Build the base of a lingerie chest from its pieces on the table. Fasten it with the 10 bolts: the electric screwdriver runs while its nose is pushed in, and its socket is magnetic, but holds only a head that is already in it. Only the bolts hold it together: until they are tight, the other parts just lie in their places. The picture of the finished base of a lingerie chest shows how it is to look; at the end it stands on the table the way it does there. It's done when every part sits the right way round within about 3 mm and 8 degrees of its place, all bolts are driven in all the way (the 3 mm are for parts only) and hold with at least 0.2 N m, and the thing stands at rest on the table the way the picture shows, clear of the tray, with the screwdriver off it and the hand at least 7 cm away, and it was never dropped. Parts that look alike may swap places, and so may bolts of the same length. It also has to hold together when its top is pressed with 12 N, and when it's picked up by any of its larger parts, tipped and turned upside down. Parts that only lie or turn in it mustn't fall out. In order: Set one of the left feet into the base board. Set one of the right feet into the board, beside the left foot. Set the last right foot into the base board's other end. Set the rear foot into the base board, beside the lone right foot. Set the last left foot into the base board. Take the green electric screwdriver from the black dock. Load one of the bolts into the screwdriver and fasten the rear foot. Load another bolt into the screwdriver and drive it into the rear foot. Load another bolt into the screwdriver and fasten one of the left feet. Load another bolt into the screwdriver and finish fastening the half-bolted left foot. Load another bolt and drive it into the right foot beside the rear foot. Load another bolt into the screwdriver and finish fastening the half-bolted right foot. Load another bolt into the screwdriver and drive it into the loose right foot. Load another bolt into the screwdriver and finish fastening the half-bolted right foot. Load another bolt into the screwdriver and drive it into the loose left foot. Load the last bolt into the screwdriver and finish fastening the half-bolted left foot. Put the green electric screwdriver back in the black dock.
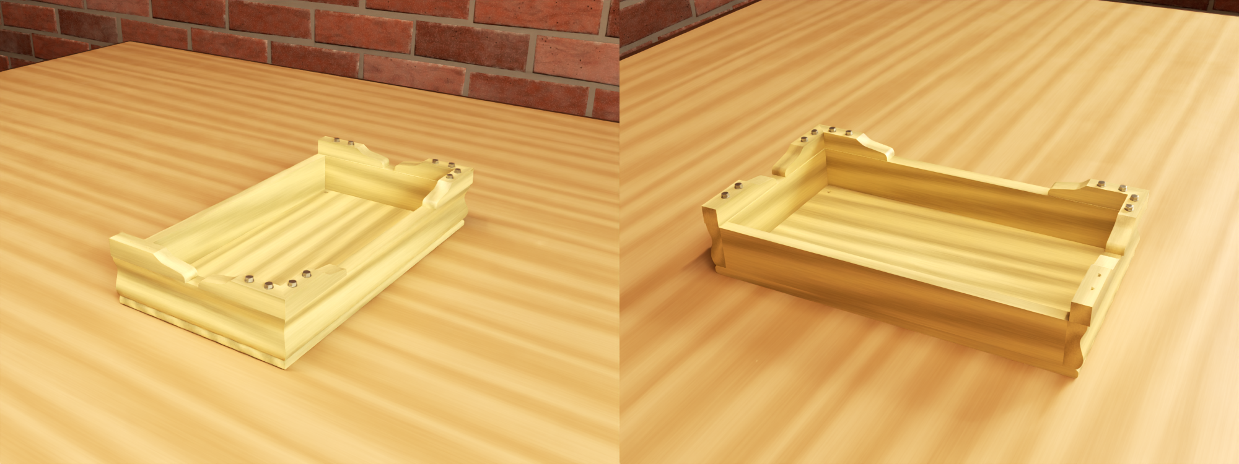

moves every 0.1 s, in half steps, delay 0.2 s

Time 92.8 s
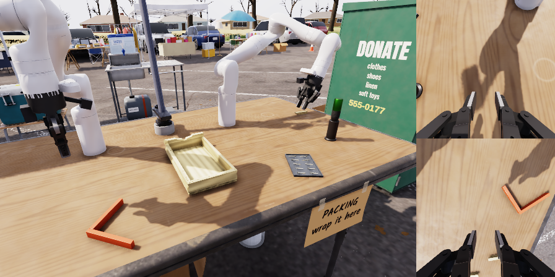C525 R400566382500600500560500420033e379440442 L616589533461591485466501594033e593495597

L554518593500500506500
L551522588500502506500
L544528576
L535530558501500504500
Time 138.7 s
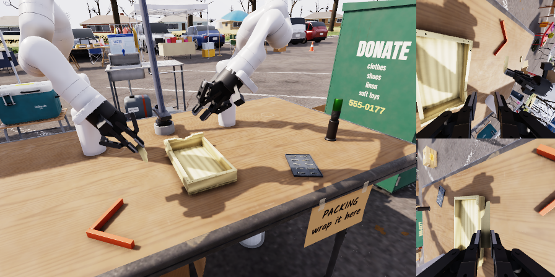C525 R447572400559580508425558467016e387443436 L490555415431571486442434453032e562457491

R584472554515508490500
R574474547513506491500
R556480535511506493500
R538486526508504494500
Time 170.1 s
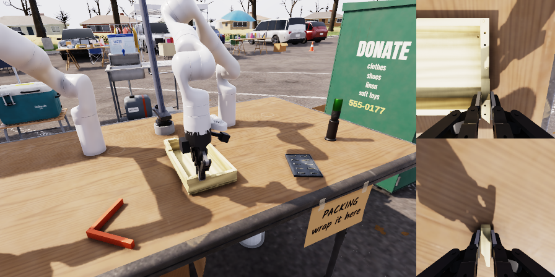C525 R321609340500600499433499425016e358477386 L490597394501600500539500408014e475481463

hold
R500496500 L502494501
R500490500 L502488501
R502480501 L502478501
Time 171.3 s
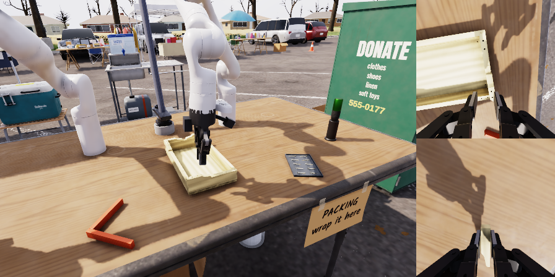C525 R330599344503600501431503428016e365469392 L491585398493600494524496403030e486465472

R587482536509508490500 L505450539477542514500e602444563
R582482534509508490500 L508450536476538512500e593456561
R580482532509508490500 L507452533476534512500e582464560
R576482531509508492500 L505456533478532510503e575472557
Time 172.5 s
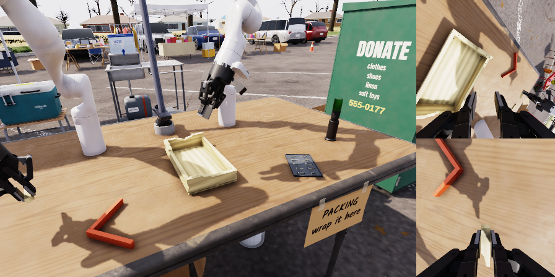C525 R379588365522596516423527442016e383457407 L493556419457584467457449426032e533441509

R569486529509506492500 L501474519478522504500e536500534
R576484531509506492500 L495482515478520504500
R589482537511508493500 L486496504480518505500
R596480541511508491500e530490526 L476514495487512502500
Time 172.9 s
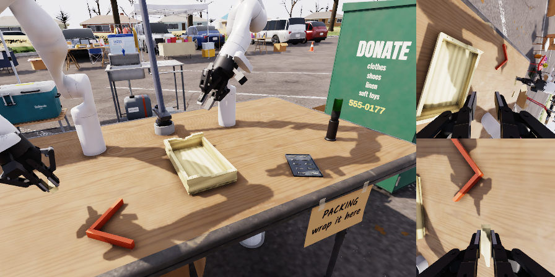C525 R394585372528594520422534448016e386456410 L494549424449576460446435446032e539440518

R596478541511508491500 L475526486493506502500
R595478538511510491500 L475528486
R596478541511510491500 L483522487
R596480543511508491500 L488512492
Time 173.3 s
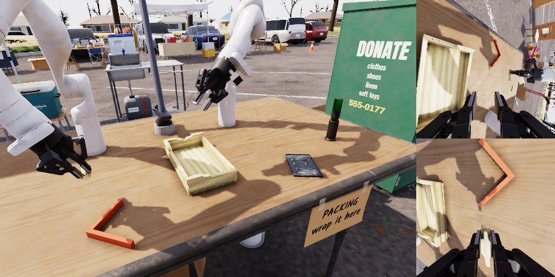C525 R414581380534590525421542456016e392454415 L490550424443571458443429458032e544442515

R594480540513508491500
R596480541513508491500
R597480539513508491500e527500514 L500500500
R597480539511508491500
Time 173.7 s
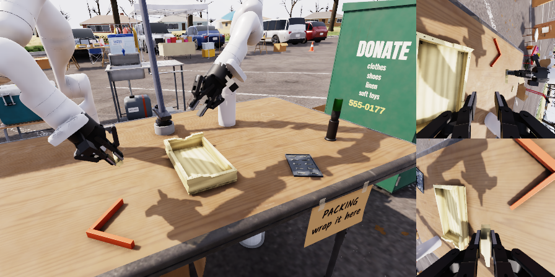C525 R434577389541586531421550465016e396452420 L487554422443571458443429458032e547443511

R595480538513508491500
R596480541513508491500
R599478540513508491500
R594480536511506491500
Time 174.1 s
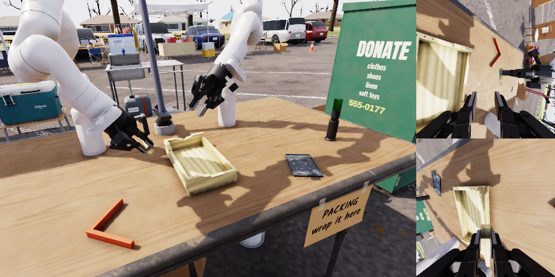C525 R454572398548580536422558475016e401452423 L487554422443571458443429458032e547443511

R580482532511506493500
R561486526508506494500e521504508
R542490519506504495500
R522494509503502497500
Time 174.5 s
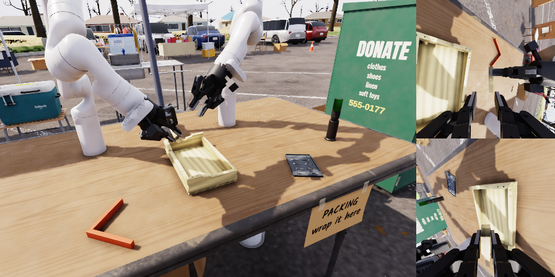C525 R474568406553574540424563484016e406454424 L487554422443571458443429458032e547443511

R508498502
hold
hold
hold
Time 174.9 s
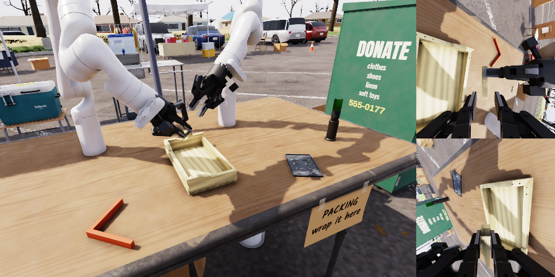C525 R480566409556572541425565487016e408454425 L487554422443571458443429458032e547443511

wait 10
L498504499
L493510496
L487518494
L481524492500498500500
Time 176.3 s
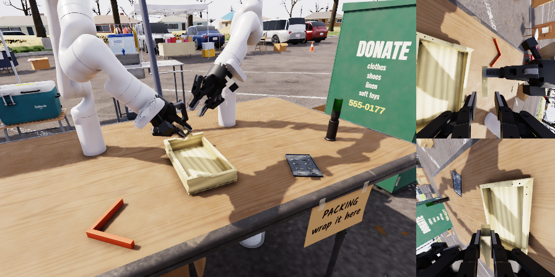C525 R480567409556572541425565487016e408454425 L487554422443571457443429458032e547443511

L478528491
L479526487
L481524486
L483522489
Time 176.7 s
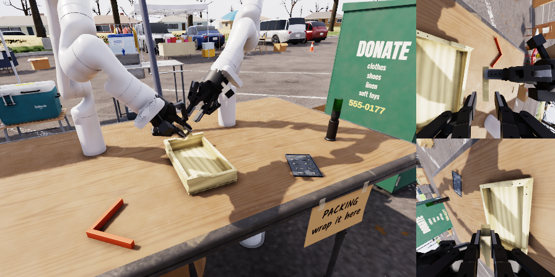C525 R480567409556572541425565487016e408454425 L483559420443571457444429458032e550446505

L486516490
L490510493
L495506494
L498502499
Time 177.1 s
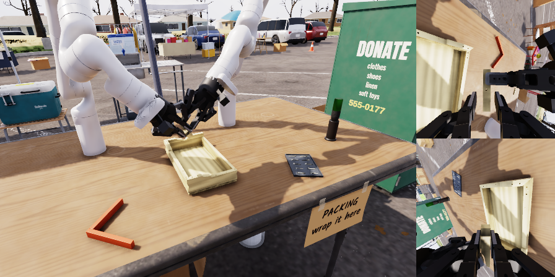C525 R480567409556572541425565487016e408454425 L480563418443571457444429458032e553450498

hold
L500500500500500500468
hold
hold
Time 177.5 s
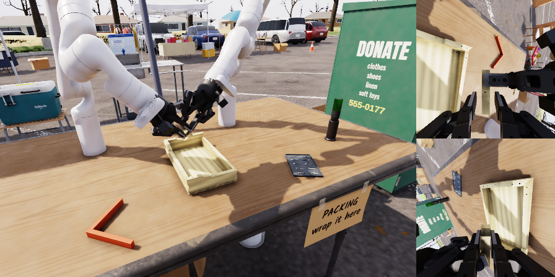C525 R480567409556572541425565487016e408454425 L479564417443570457444429458032e554451496

hold
hold
hold
hold
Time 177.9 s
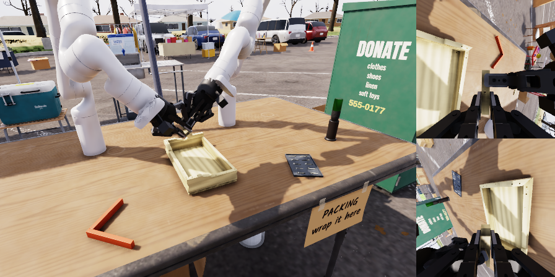C525 R480567409556572541425565487016e408454425 L479564417443570457444429458014e554451496

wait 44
R500498500500500500516
hold
hold
hold
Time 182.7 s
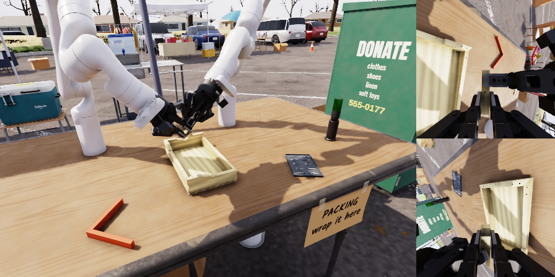C525 R480567409556572541425565487018e408454425 L479564417443570457444429458013e554451496

hold
R499498498 L502500501
R493492494 L503502503
R486484490 L507508504
R479478487502502501500 L508512507
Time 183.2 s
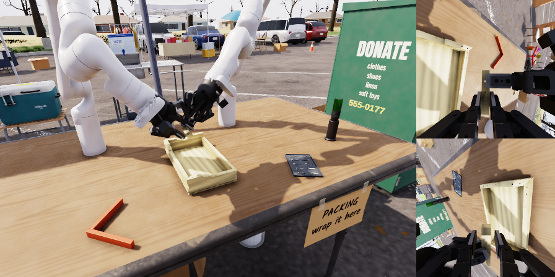C525 R480566409556572541425565487032e408454425 L479564417443571457444429458013e554451496

R465480483505506506500 L513516504505496497500
R451484481507512511500 L516518503511490497500
R444494486511518514500 L518516497516486494500
R442504491512520516500 L517514492519486493500
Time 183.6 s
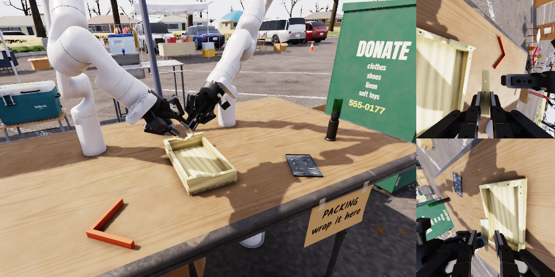C525 R476563407556572541425565488032e405452426 L481566418444571457444429457013e556452496

R446508492511520518500 L515512492521484492500e406476499
R448508493511520518500 L515512492521482492500
R446512492511520518500 L513510491520482489500e415486498
R446512492511522518500 L514510489520482489500
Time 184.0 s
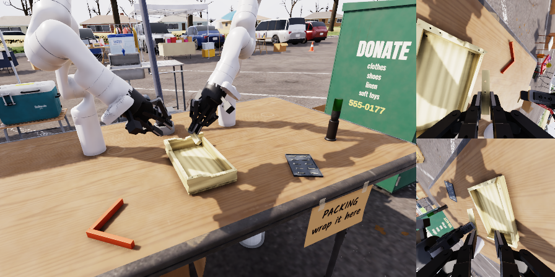C525 R463562403553575539417556505032e401450428 L485570417451579462447439441013e541447495

R447512495512522516500 L514510489520480489500e427496493
R446512492510522515500 L514510489520480489500e428500491
R444512492511524518500 L514512489518480489500
R442512493511524518500 L514512489518478489500e431508486
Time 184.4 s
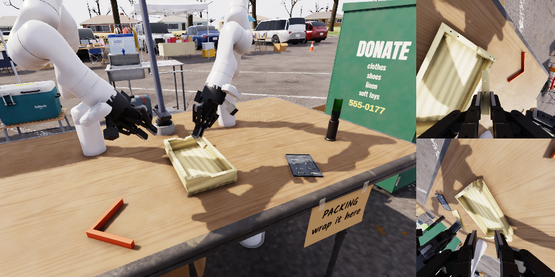C525 R452565402550578537413544523032e399449429 L488572415461586468453451426013e526446494

R440514493511526518500 L515514490520476487500
R434514491513528520500 L515512486521474485500e423518479
R430514490512530522500 L519516485522470483500e416526473
R422516489512534522500 L517518484522468482500e408534471
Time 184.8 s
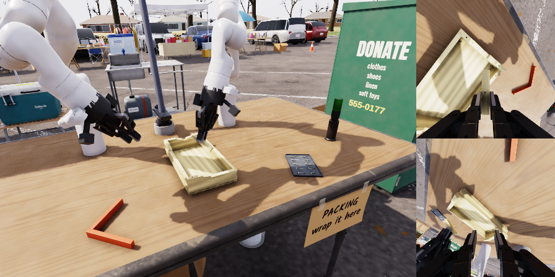C525 R440567400546582535415530542032e397448429 L491574412472593475463466414013e513447491

R415520490514538525500 L522518483521464479500e399544466
R405522489515542525504 L522520482522462475500e390558461
R401522490515546527500 L525522480522458473500e388574455
R399522489513548527500e501506488 L525524480521458473500e389588451
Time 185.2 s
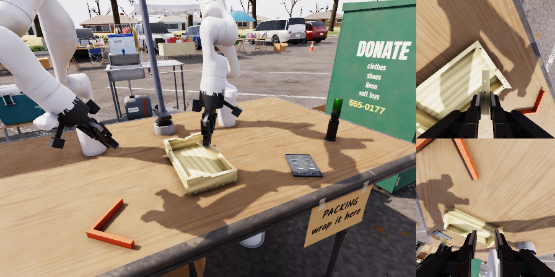C525 R423571397541586531425512565032e396448429 L495578409489598485482484403013e494454485

R403520488512546524497 L525522480517460472500e406592451
R405522491512546524500 L522522482515462471500
R403522488512548524500 L522524482512462472500
R399524489512548524500 L523528484510464472500
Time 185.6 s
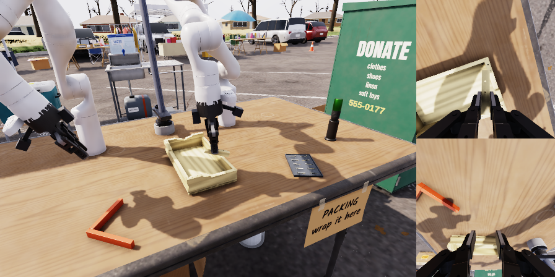C525 R402575394535590527451493587036e395449426 L501581405510599499510498401013e473470475

R395522488510550524500 L519532487507470477500
R398522487508552523500 L513536491505480483500
R398522487506552523500 L510536495503490490500
R398522487506552523504 L507534498
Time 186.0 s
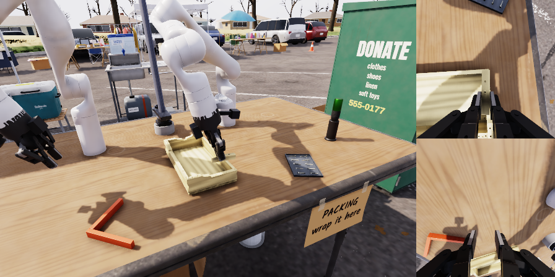C525 R384580392529593523482481597033e394452420 L505585402527596510533501406013e464486466

R396522484504552522500e494532450 L502526499500498500500
R398522485505554520500 L502520501
R397522488503554520497 L498512499
R397522488501554519500 L500508500
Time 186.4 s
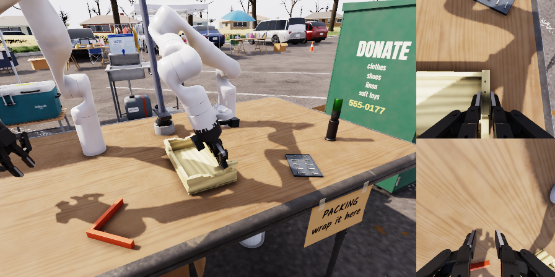C525 R359585388521596517529478593037e392457410 L507593401532594514540500408013e463493463

R397522488499554516500
R398520487499554516500
R398522487497554516500
R400522487495554515500
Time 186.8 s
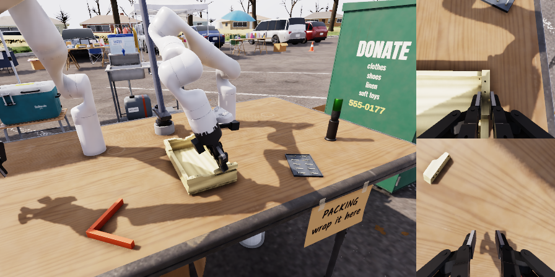C525 R337590385514598511566482573034e387464399 L507594401532594514540500408013e463494462

R400522487496554513500e455546453
R408524487495550511500
R424530490495540509500
R443532494495530509500
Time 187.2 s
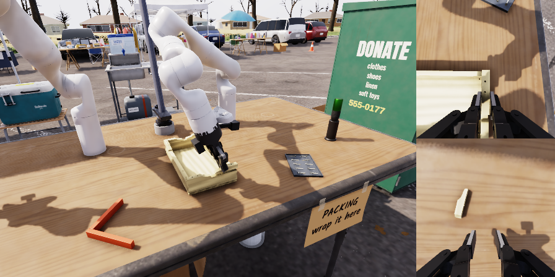C525 R318594382507600506588491546034e378473389 L507594401532594514540500408013e463494462

R470532497496518505500
R486528498
R496522499498502501500
R500516500
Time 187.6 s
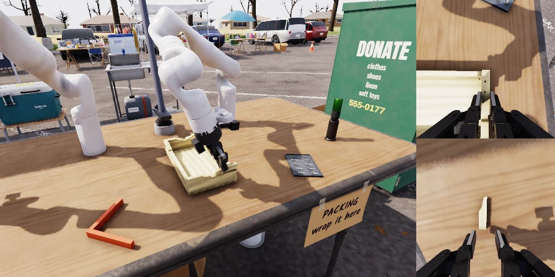C525 R302601380502600502598498519034e370481383 L507594401532594514540500408013e463494462

R502508501500500500500
hold
hold
hold
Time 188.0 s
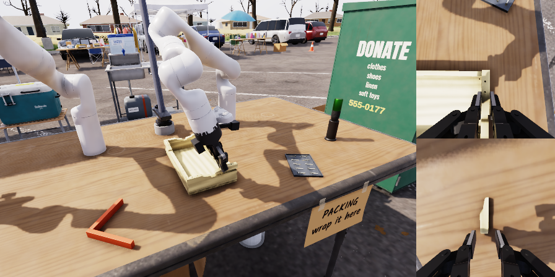C525 R302605380502600501598498518034e369483381 L507594401532594514540500408013e463494462

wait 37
R498504501499500502500 L499502502
R495510503 L499506502
R496520505499502502500 L499508502
R496522505 L500510500
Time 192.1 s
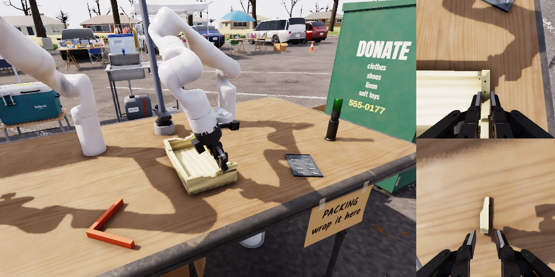C525 R302605380501600501598499518034e369483381 L507594401532594514540500408013e463494462

R499520502 L500508500
R498514499498500499466 L500508500
L500506500
L499506502
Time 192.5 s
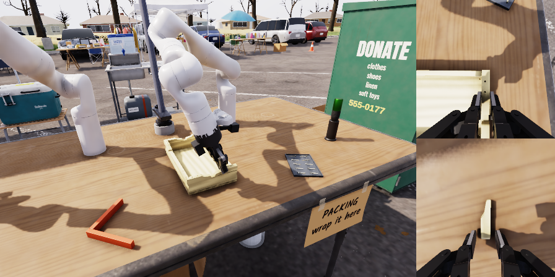C525 R301609381500600501598499518034e368485380 L507596401532594514540500408013e462495462

L499506502
R500500500 L499508502
hold
hold
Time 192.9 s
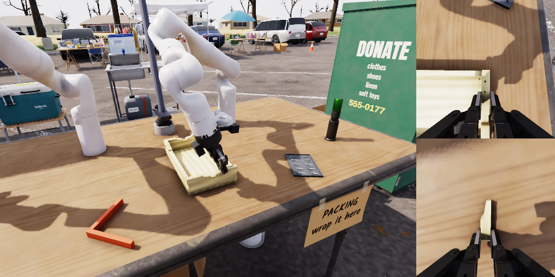C525 R301610381501600500598499518016e367485380 L507597401531594514540500408013e462495462

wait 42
L499508502500500500516
hold
hold
hold
R500498500 L500494500
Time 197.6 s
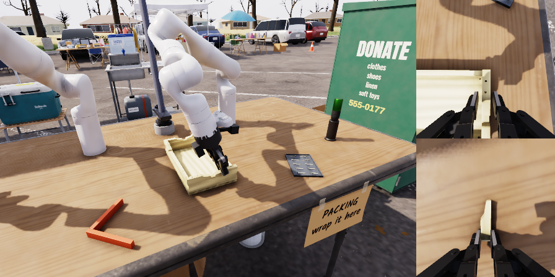C525 R301610381501600500598499518016e367485380 L507598401531594514540500408031e462495462

R500492500 L500490500
R502484501 L500482500500502500500
R504474499500498500500e517490507 L500472500501504502500
R512466501501492498500 L499464502500506506500
